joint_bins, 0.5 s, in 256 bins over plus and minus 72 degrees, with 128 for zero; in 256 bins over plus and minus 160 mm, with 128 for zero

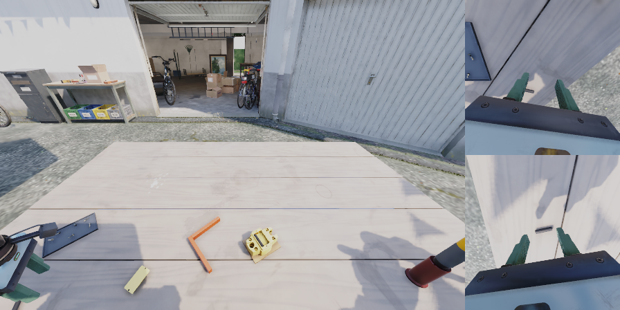R joints 93 84 -82 62 95 -75 -132, 386 -726 61, 0 0 -100, 95 31 0, 55. L joints 97 95 -84 120 -96 76 -36, 348 483 91, 0 0 -100, -88 -48 0, 54. Torso joints 400. Base. Camera 205 0 563, 83 0 -56, 0 -100 0

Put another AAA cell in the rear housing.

133 128 123 128 129 128 128 128 129 136 118 107 133 118 98 130 128 128 128 128
